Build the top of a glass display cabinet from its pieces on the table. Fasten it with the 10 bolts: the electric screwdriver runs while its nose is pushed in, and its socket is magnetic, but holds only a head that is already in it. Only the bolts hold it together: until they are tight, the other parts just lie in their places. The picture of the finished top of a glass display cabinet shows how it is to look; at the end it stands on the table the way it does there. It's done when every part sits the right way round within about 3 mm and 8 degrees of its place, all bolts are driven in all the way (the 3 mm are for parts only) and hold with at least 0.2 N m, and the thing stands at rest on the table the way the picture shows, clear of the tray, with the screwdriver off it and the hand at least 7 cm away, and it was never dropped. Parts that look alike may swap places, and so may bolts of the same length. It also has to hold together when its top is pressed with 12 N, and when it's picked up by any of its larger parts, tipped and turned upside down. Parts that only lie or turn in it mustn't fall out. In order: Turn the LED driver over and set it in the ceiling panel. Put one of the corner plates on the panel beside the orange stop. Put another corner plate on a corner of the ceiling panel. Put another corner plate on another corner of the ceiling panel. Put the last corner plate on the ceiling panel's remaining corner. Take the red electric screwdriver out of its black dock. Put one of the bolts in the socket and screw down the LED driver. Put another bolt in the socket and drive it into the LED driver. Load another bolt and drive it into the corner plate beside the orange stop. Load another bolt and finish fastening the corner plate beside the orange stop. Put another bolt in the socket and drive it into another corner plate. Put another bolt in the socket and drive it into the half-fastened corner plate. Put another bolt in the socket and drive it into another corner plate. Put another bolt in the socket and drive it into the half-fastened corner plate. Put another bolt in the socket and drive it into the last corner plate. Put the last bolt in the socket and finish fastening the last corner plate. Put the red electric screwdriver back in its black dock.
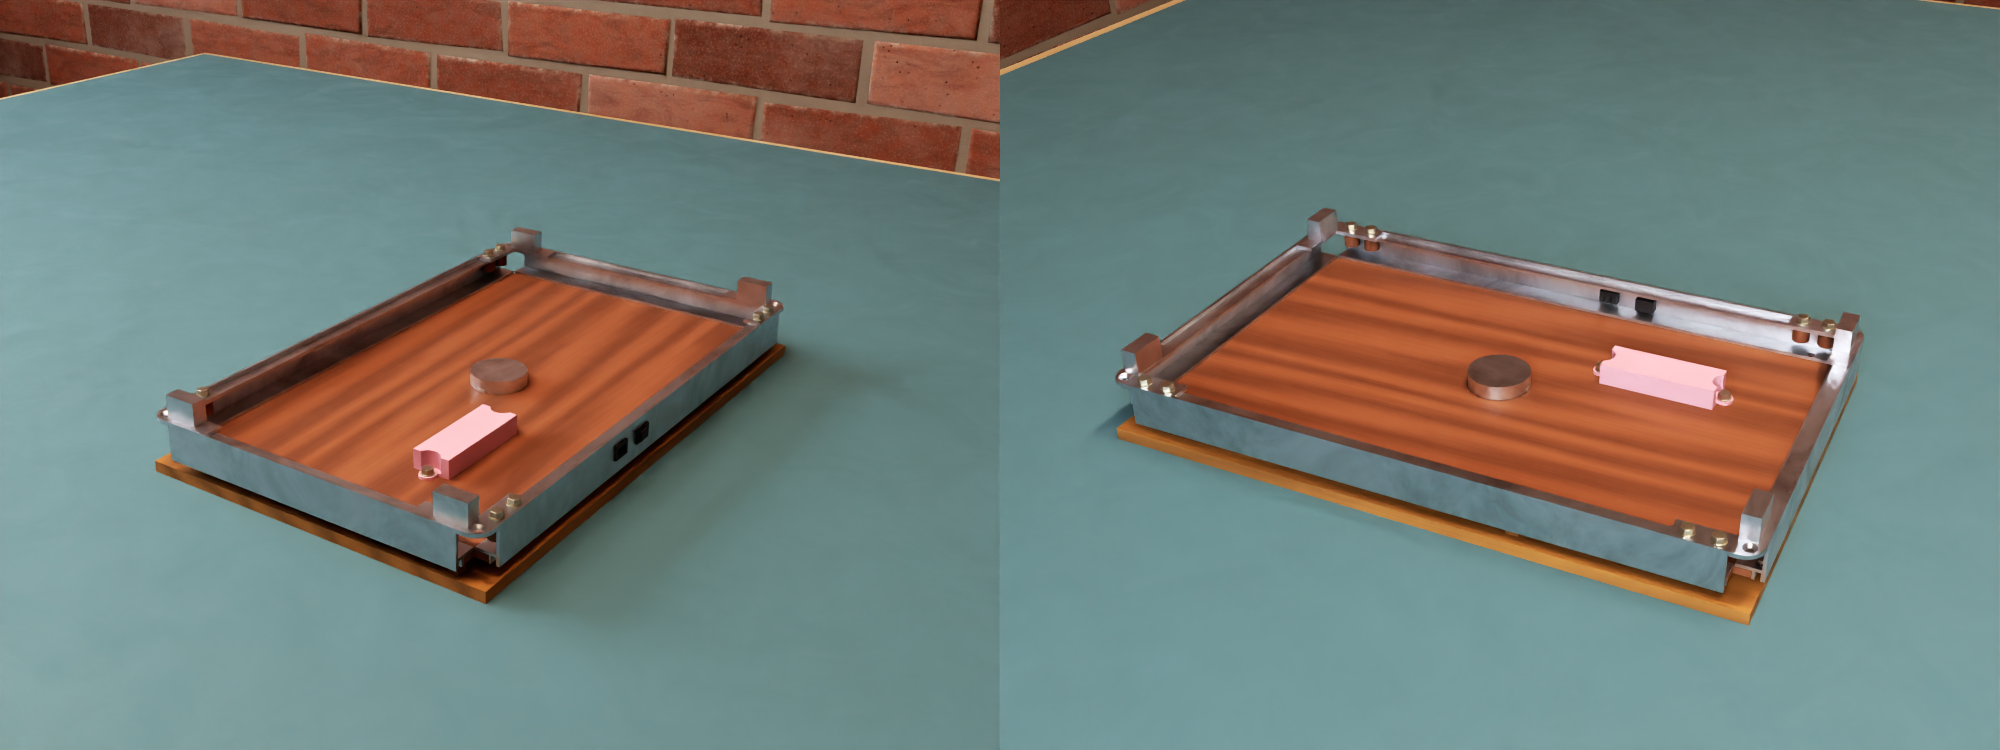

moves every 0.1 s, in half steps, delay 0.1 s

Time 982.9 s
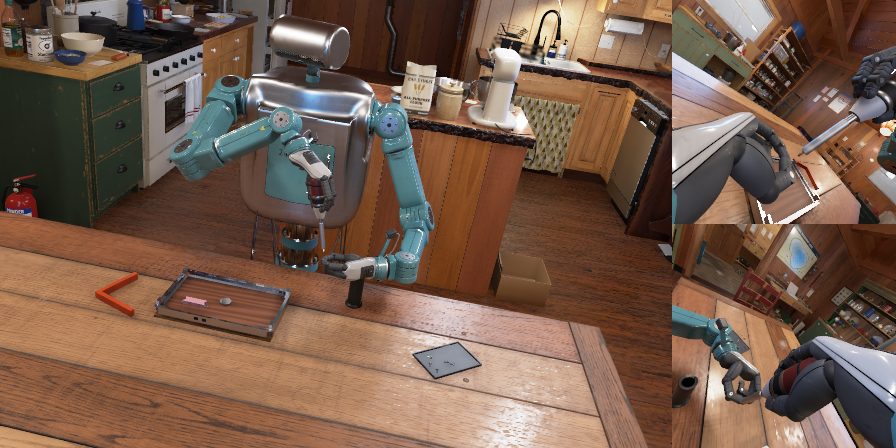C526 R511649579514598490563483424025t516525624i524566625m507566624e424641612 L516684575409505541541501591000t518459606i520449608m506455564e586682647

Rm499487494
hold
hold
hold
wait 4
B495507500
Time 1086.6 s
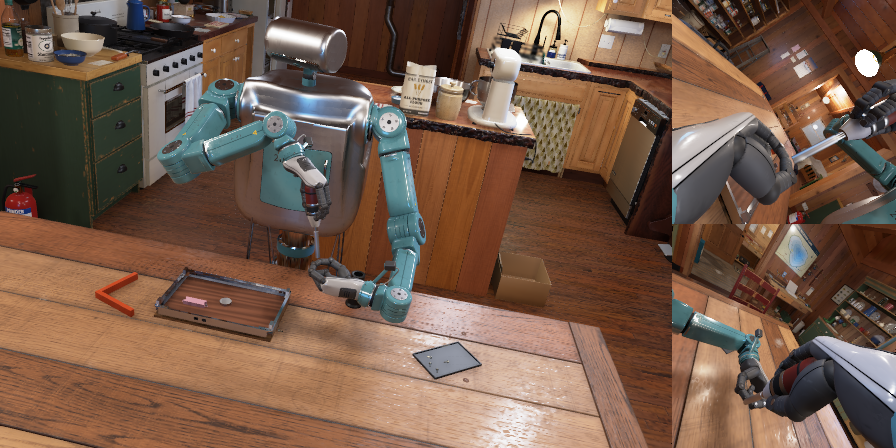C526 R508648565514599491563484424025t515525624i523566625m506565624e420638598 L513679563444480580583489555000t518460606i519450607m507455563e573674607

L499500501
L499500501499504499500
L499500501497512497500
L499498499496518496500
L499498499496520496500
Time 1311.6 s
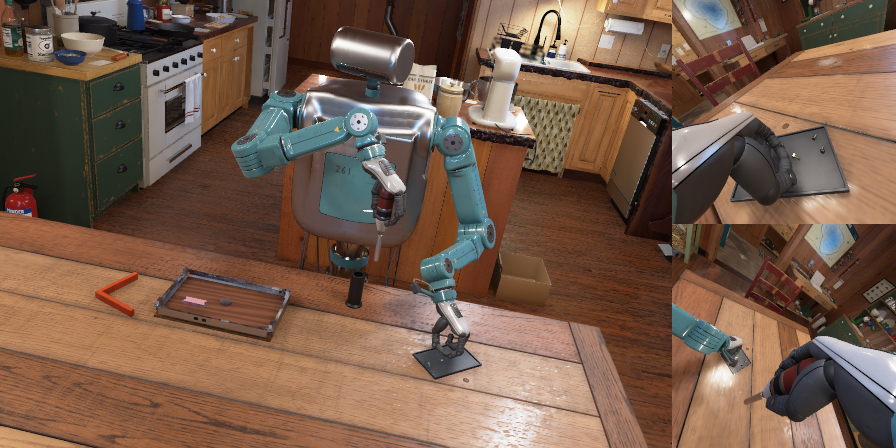C526 R548642556496600501571503430025t515526624i523566625m506566624e467624586 L597726541479594475424501565000t518460606i520449607m506455565e629682632

L500508500
L500506500
L500504500
L500504500
L500504500
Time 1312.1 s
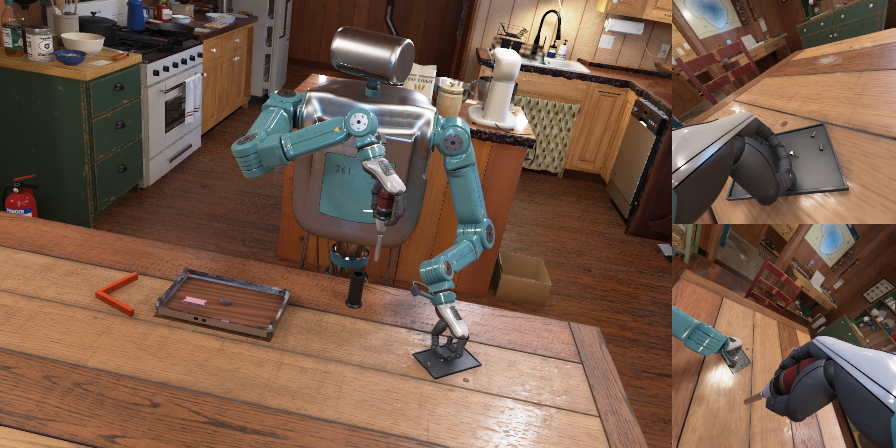C526 R548642556496600501571503430025t515526624i523566625m506566624e467624586 L597728541479594474424501565000t518460606i520449607m506455565e629683632

L500504500
hold
L500500500
hold
hold
Ri498486496
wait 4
L499500499
L496496496
L493494493
L491496490
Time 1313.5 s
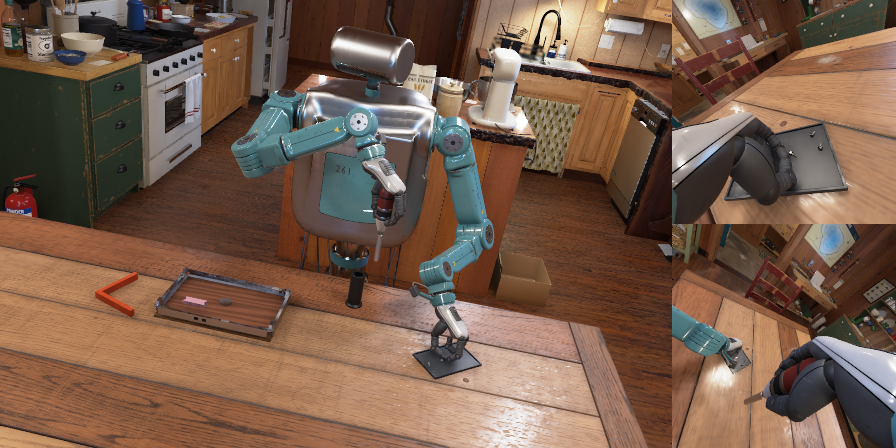C526 R548642556496600501571503430025t515526624i523566625m506566624e467624586 L597728540479594474424501565000t518460606i520449607m506455565e628683632

L489498488
L488498487
L488498487
L488500487
L488500487
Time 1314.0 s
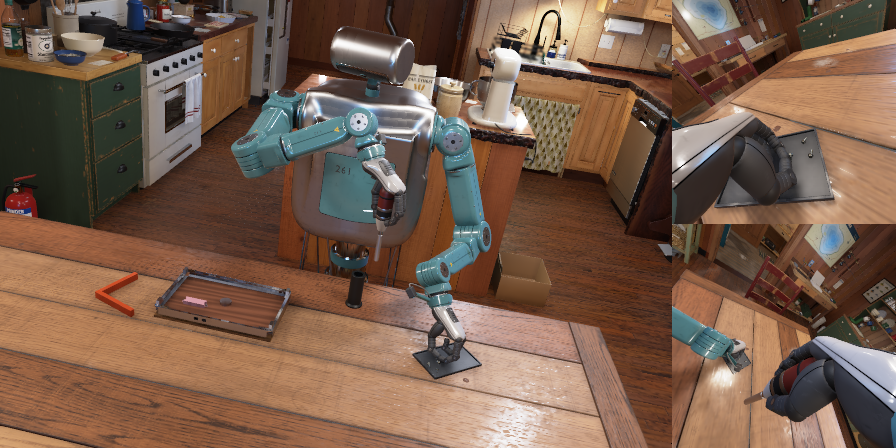C526 R548642556496600501571503430025t515526624i523566625m506566624e467624586 L594728537479594474424501565000t518460606i520449607m506455565e625684628

L488500487
L491500490
hold
L501498499
L508488506t500500499i500500499m500500502
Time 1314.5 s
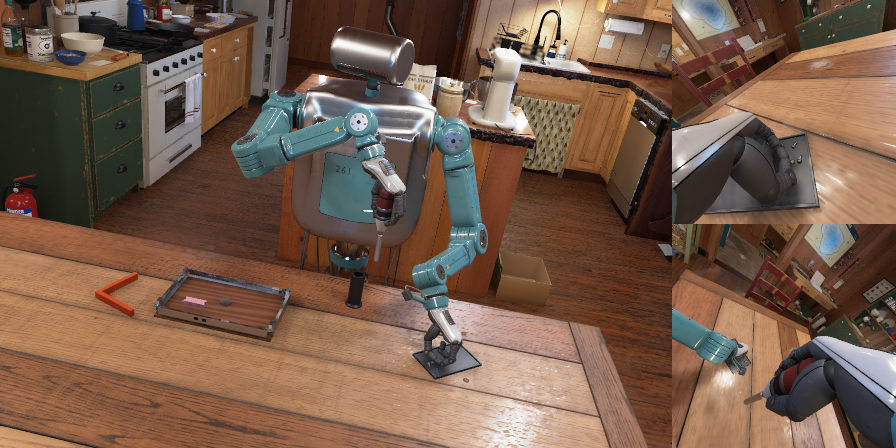C526 R548642556496600501571503430025t515526624i523566625m506566624e467624586 L592728535479594475424501565000t518460606i520449607m506455565e623684626

L515478513t500503500i499495500m500501504
L518478516501500501500t500505501i499492501m500501508
L515486513503500503500i499493501
L508490506m500500505
L503494503
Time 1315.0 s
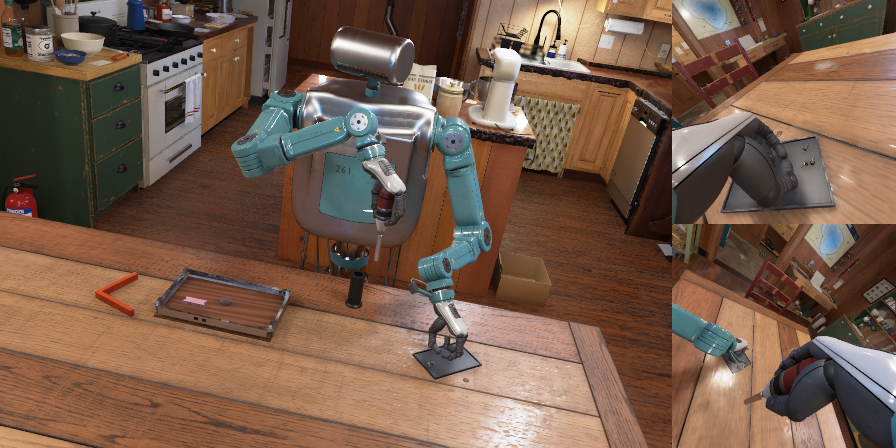C526 R548642556496600501571503430025t515526624i523566625m506566624e467624586 L595723537478594475424499565001t518465607i519442608m506456573e627683628

Lt500501500
L500498500
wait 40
Rt501532488
hold
hold
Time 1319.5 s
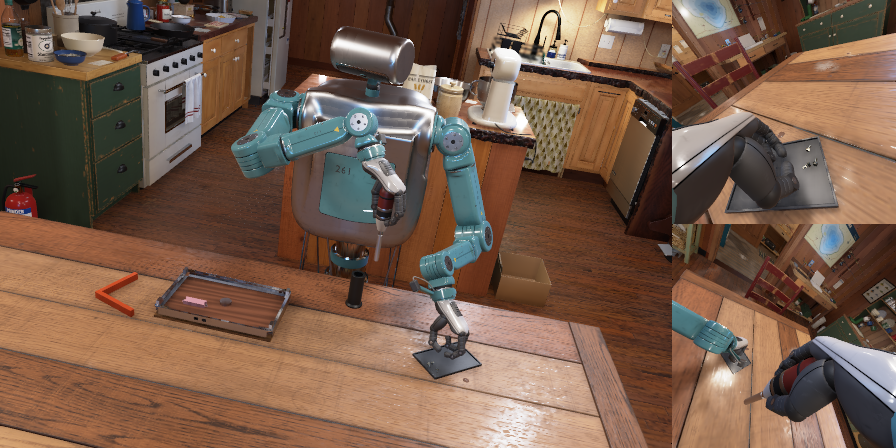C526 R548642556496600501571503430025t515526624i523566625m506566624e467624586 L595723537478594475424499565002t518466607i518441608m506456574e627683628

hold
Rt502532488
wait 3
Rt503532488
hold
L496502498
L492504497
L490506495
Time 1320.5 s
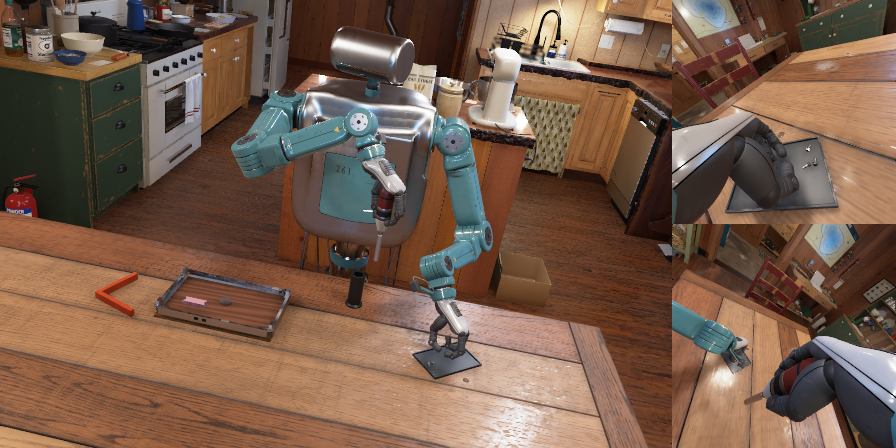C526 R548642556496600501571503430025t515526624i523566625m506566624e467624586 L595723537478594475424499565002t518466607i518441608m506456574e626683628

L490506495
L490506495
L490506495
L493506495
L493508495
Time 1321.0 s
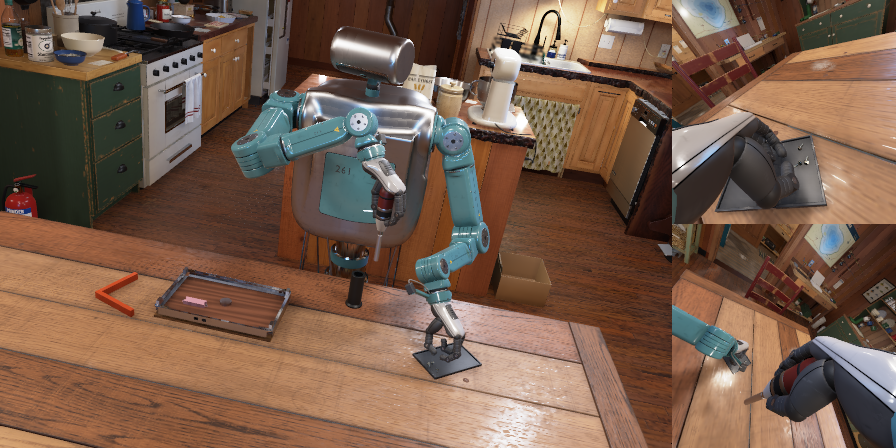C526 R548642556496600501571503430025t515526624i523566625m506566624e467624586 L592725536478594475424499565002t518466607i518441608m506456574e624684627

Ri498486495 L494508497
L494508497
L494508497
L496508498
L499506499
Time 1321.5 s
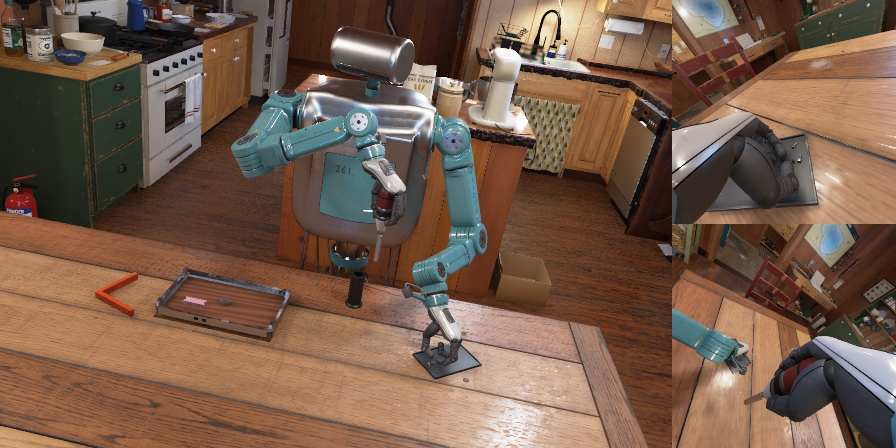C526 R548642556496600501571503430025t514526624i523566625m506566624e467624586 L591727535478594475424499565002t518466607i518441608m506456574e622684626

L500504500
L500504500
L499504501
hold
L500502500
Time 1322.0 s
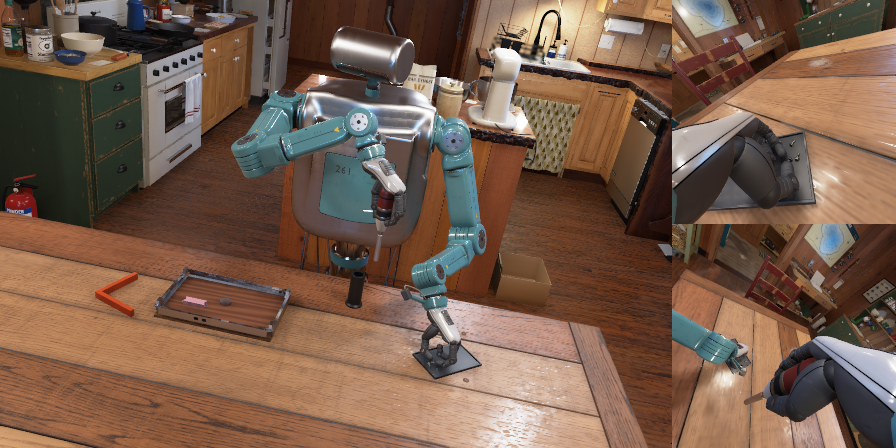C526 R548642556496600501571503430025t514526624i523566625m506566624e467624586 L590728535478594475424499565002t518466607i518441608m506456574e622684626

Rt504533488 L500504500
L500504500
L500504503
L500500500
L500500500
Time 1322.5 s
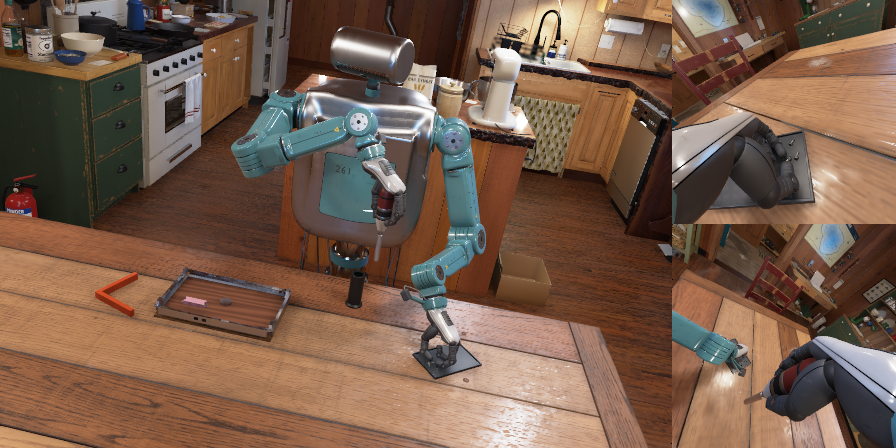C526 R548641556496600501571503430025t515526624i523566625m506566624e467624586 L590728535478594475424499565002t518465606i518441608m506456574e622684626

hold
Rt503532487
hold
hold
hold
Lt499501500
L501502501
L501504501i499499500
hold
L499504501
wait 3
Lt500498501i500502501
Lt500496501i500504501
Li500505500
Lt500497500i501505500
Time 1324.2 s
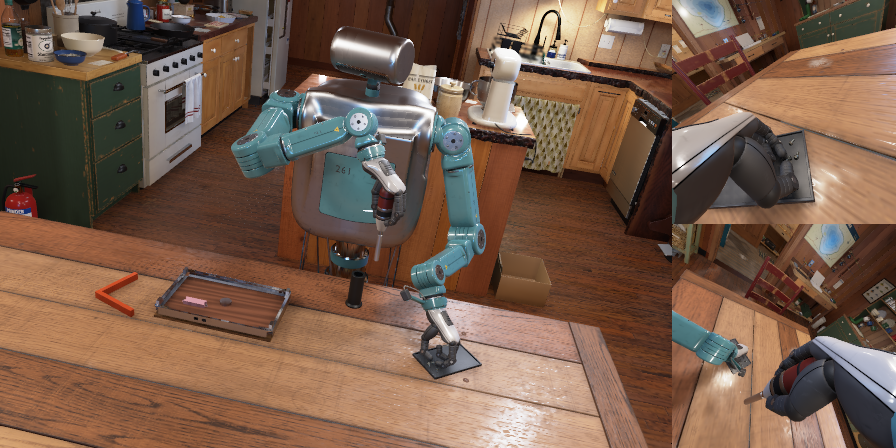C526 R548641556496600501571503430025t515526624i523566625m506566624e467624586 L590728535478594475424499565000t518463606i518443608m506456574e621685626

Li501505500
Lt500499500
Lt500497500i500501500
Rt502532488 Li500499500
Lt500500499i500502499
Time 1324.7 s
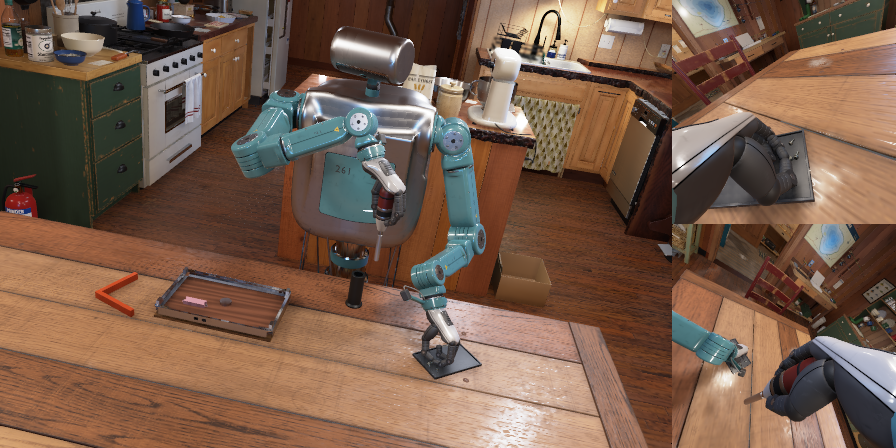C526 R548641556496600501571503430025t515526624i523566625m506566624e467624586 L590729535478594475424499565000t518460606i519447608m506456574e621685626

Lt500499498i500505497m500500497
Lt500497498i501506497
Lt500496498m500500497
Lm500500497
Lm500500497
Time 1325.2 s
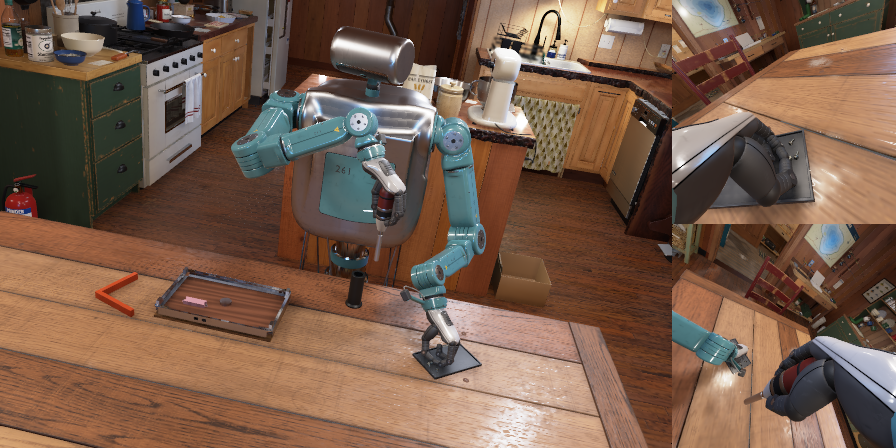C526 R548642556496600501571503430025t515526624i523566625m506566624e467624586 L590729535478594475424499565000t518461606i519448607m506456571e621685626

L500500500m500500497
L501496501m500500497
L500490500m500500497
L500486500m500500497
L500484500m500500497
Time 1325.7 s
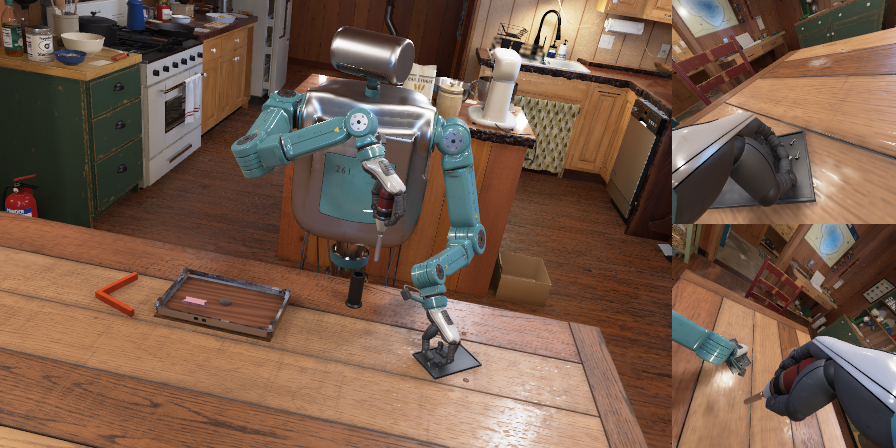C526 R548642556496600501571503430025t515526624i523566625m506566624e467624586 L590728535478594476424499565000t518461606i520448608m506456566e622684626

L500486500
Lm500499498
hold
hold
hold
hold
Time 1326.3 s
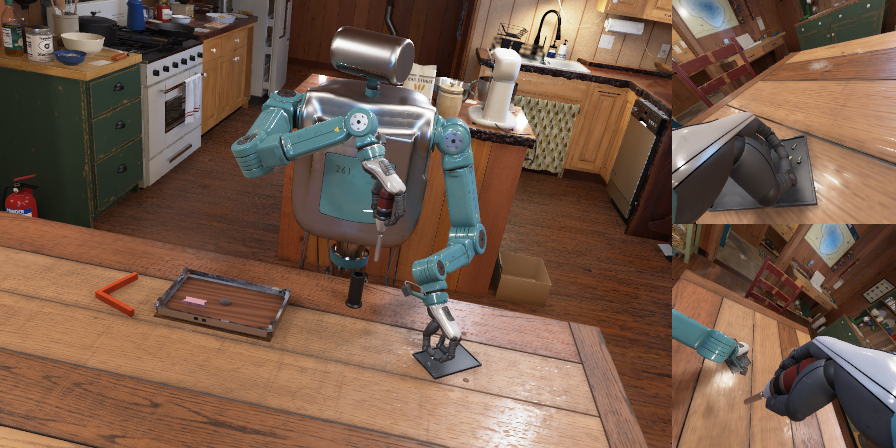C526 R548642556496600501571503430025t515526624i523566625m506566624e467624586 L590725535478594475424499565000t518461606i520448608m506455563e622684626

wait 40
Lt501495497
Ri498486496
hold
hold
Rt501532487
hold
hold
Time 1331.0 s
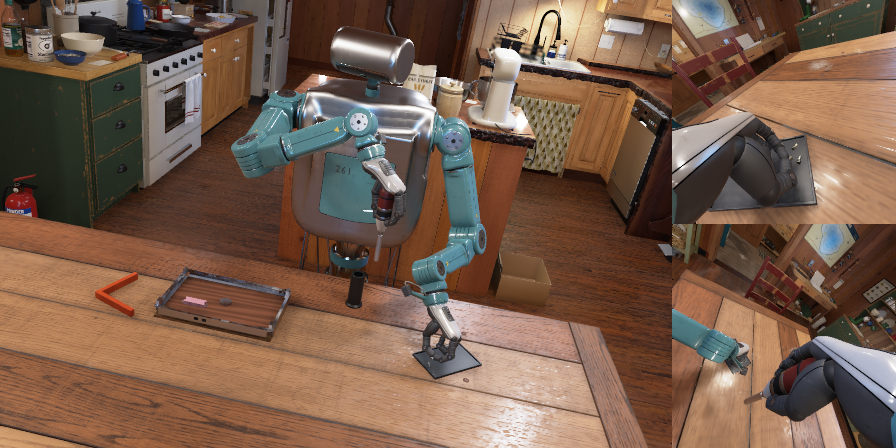C526 R548642556496600501571503430025t515526624i523566625m506566624e467624586 L590725535478594475424499565000t518461606i520448607m506455563e622684626

hold
R501500501500500497500 L499494501500502503500
R505506509495504486500t503532487 L496472501501508510500
R509512513490508477500 L493450504503516519500
R511514512489510475500 L485438508505530533500
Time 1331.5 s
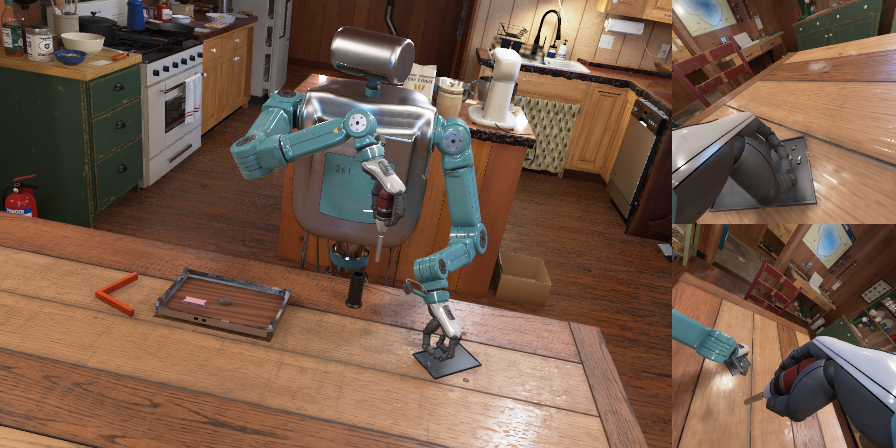C526 R549643557503600498570497428025t514526624i523566625m506566624e465628587 L589721535473593477426495567000t518461606i520448607m506455563e625683626

R511518506490510480500 L475436511506542548500e569468502
R511522498495508488500 L464438517507552561500
R510524493497504494500 L454444520509560567500
R507516496499502499500 L451452523508562568500
L452456524506558570500e521482481
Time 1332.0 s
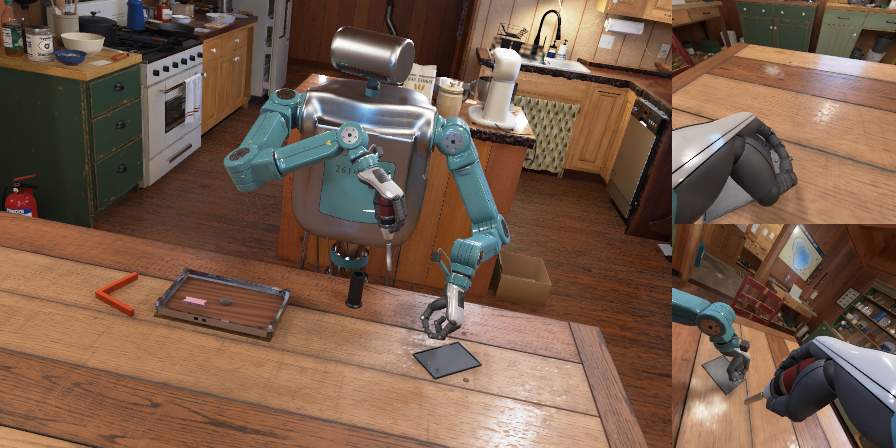C526 R552648557515598492564484425025t514526624i523566625m506566624e463636590 L579705541428569505472464589000t518461606i520449607m506455563e641674625

L450460529508558571500
L446462530509560573500
L446464527508560571500
L445466526506558570500
L451468523505554563500
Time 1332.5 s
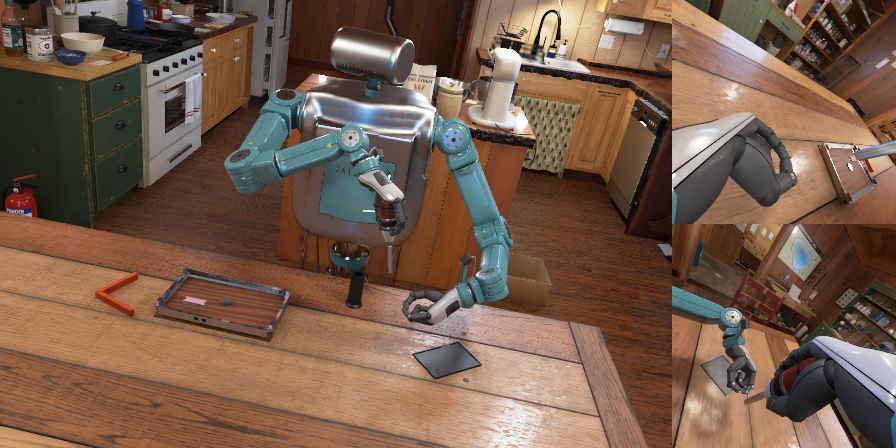C526 R552648557515598491563484424025t514526624i523566625m506566624e463636590 L566694550415520548538461584000t518461606i520449607m506455563e635676617

L458470522506548554500
L467474517505540544500
L474480513502532536500
L485488508502520520500
L496496504501508507500
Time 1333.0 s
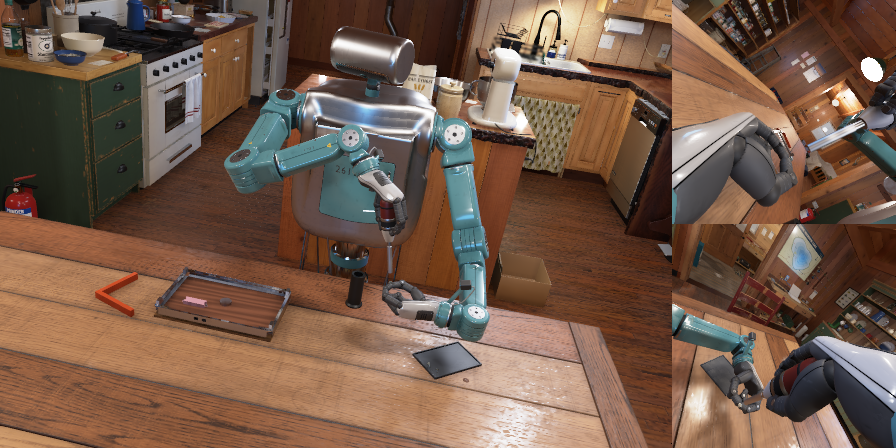C526 R552648557515598491563484424025t514526624i523566625m506566624e463636590 L557685556442481580582489556000t518461606i520449607m506455563e614675599

hold
hold
hold
Rt504533487
hold
hold
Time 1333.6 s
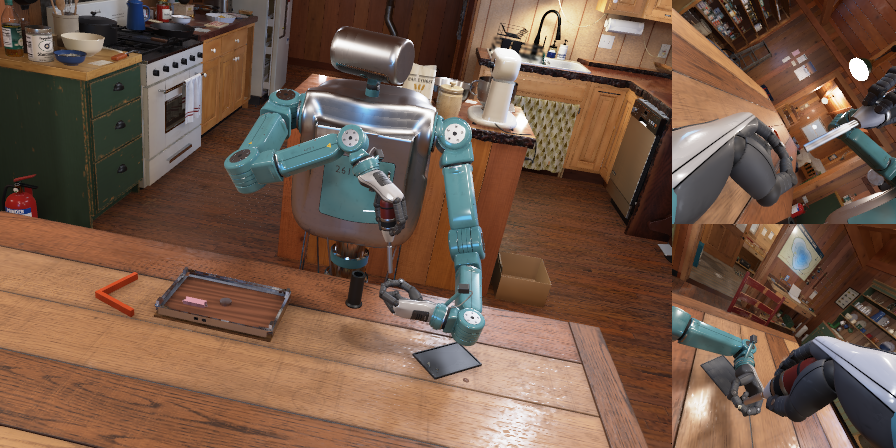C526 R552648557515598491564484424025t515526624i523566625m506566624e463636590 L557685556444480580583489555000t518461606i520449607m506455563e613675599

hold
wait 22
Li500504498
hold
hold
hold
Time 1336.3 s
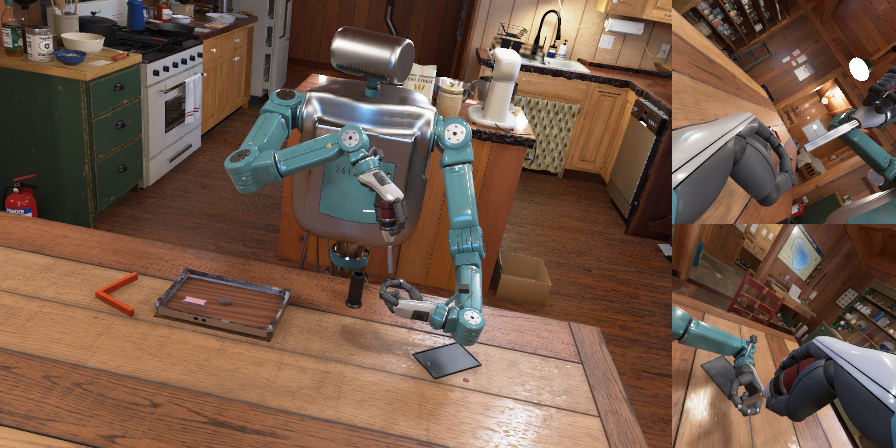C526 R552648557515598491563484424025t515526624i523566625m506566624e463636590 L557685556444480580583489555000t518461606i519449607m506455563e614675599

hold
hold
hold
hold
hold
hold
hold
hold
hold
hold
hold
Lt500495497
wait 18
Rt503532487
hold
L500498500
L500492497
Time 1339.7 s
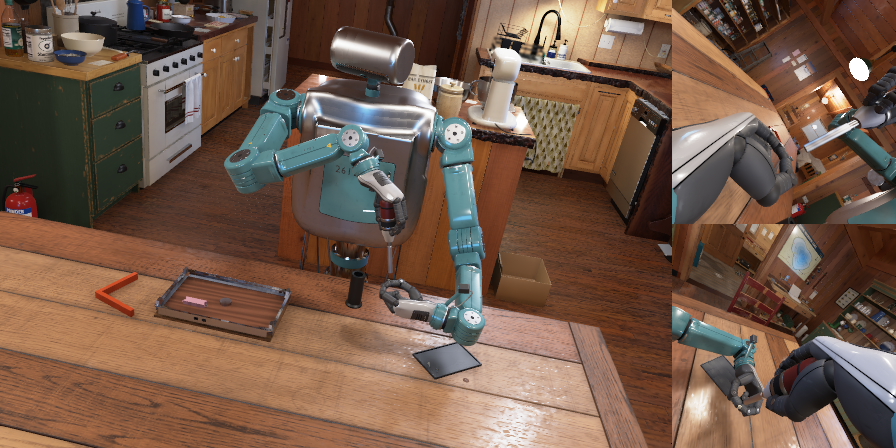C526 R552648557515598491563484424025t515526624i523566625m506566624e463636590 L557685556444480580583489555000t518461606i519449607m506455563e614675599

L502486496
L502484496
Ri498485495 L503486497
L503486497
L501486499
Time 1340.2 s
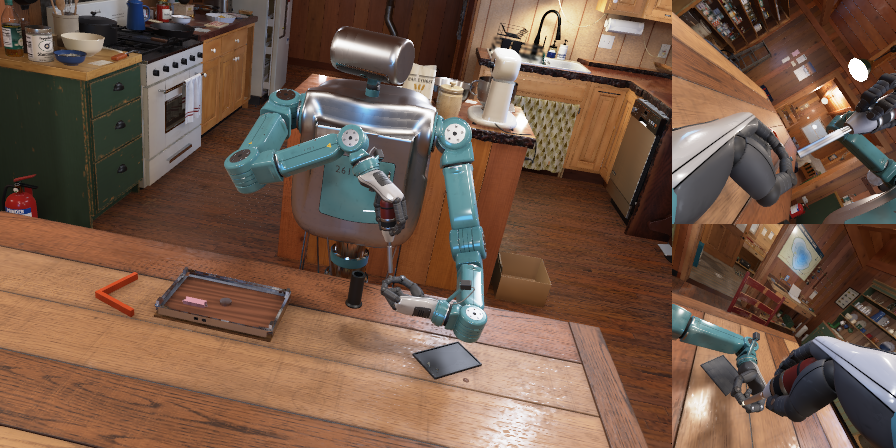C526 R552648557515598491564484424025t515526624i523566625m506566624e463636590 L557681555444480581583489555000t518461606i519449607m506455563e614675599

L500490497
L499494499
hold
L499498501
hold
L499498501
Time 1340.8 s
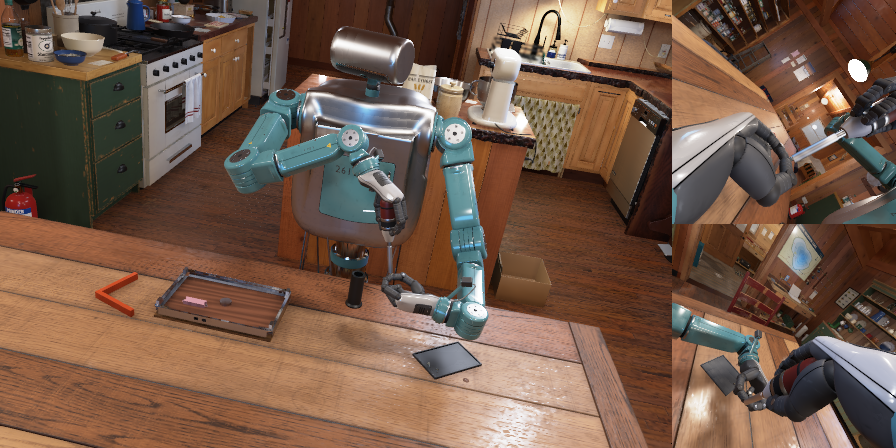C526 R552648557515598491563484424025t515526624i523566625m506566624e463636590 L557679555444480580583489555000t518461606i519449607m506455563e615675599

hold
L500500503
R500498500 L500500503
hold
L499500501
L499500501499504499500
L500498500497512497500
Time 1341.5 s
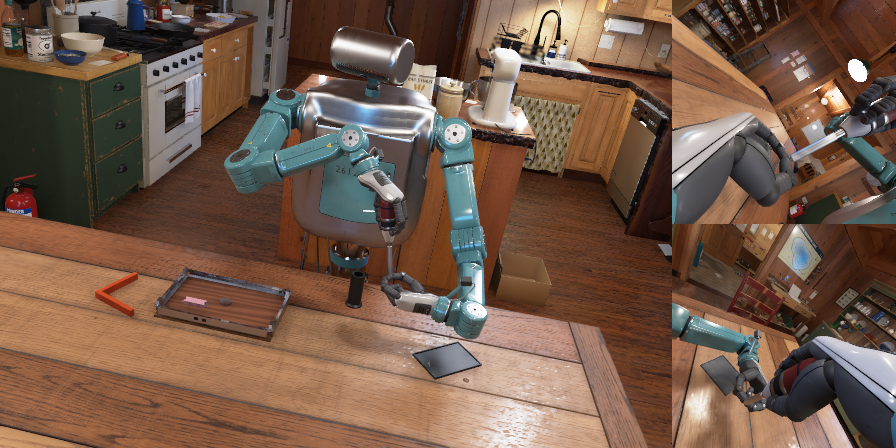C526 R552648557515598491564484424025t515526624i523566625m506566624e463636590 L557679556444480581583489555000t518461606i519449607m506455563e615675599

L500496497497518494500
L499498499497520494500
L499498499499514496500
hold
L500500500500502500500
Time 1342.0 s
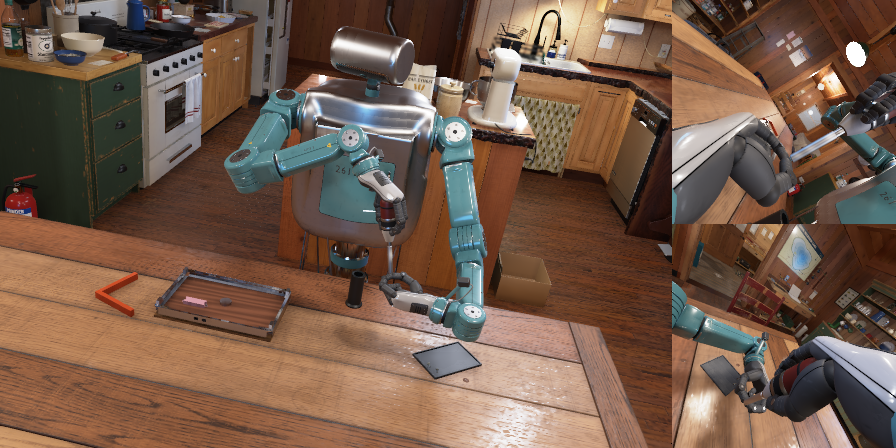C526 R552648557515598491563484424025t515526624i523566625m506566624e463636590 L557679555455484588589487544000t518461606i519449608m506455563e612670592

hold
hold
hold
hold
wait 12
L500500500492502497500t500496497i501503498
